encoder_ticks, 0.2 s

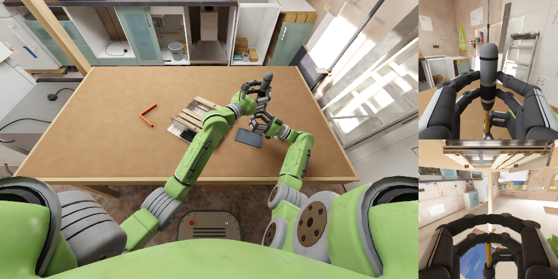R joints 31 -7 47 49 131 -112 -144, 566 -203 925, 50 86 9, -87 50 -1, 0, tips 18 -6 129, 18 5 129, -18 6 130, -18 -6 130. L joints -35 -19 68 71 36 -36 76, 558 -207 1087, 66 -75 1, -75 -66 0, 22, tips 18 20 145, 18 -19 145, -18 -19 146, -18 20 146. Torso joints 628. Base. Head 0 58. Camera 102 -2 1460, 53 0 -85, 0 -100 0
2406,1970,2587,2606,3543,777,406,0,18,-6,129,18,5,129,-18,6,130,-18,-6,130,1651,1826,2820,2850,2452,1638,2916,22,18,20,145,18,-19,145,-18,-19,146,-18,20,146,628,0,0,2048,2048,2707

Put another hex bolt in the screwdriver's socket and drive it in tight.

2406,1970,2588,2606,3544,777,406,0,18,1,125,18,-5,123,-18,-4,123,-18,4,123,1652,1824,2809,2853,2461,1649,2899,7,19,-10,130,19,23,119,-17,24,119,-17,-23,120,628,0,0,2048,2048,2707
